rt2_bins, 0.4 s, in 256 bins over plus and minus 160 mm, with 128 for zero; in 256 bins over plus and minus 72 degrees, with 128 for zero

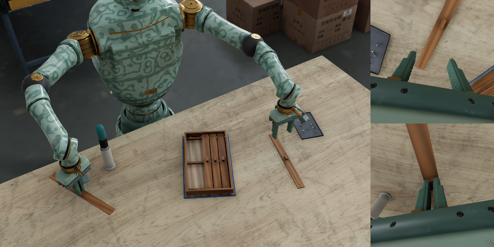R 597 -439 146, 0 0 -100, 49 -87 0, 7. L 655 356 99, 0 -2 -100, 3 -100 2, 60. Base. Camera 1654 -463 1374, -67 27 -69, 43 90 -5

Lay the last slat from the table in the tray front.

0 128 128 128 128 128 128 255 128 128 128 128 128 128 116 134 202 112
